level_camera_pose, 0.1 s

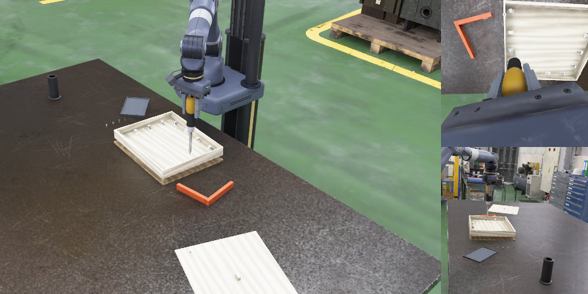R -48 847 1538, 0 100 0, -85 0 52, 36. Base. Camera 1062, 3 54 84, 100 -5 0
R488712634500600500415500552036 B500500500

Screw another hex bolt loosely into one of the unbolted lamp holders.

R488714634500600500415500552000
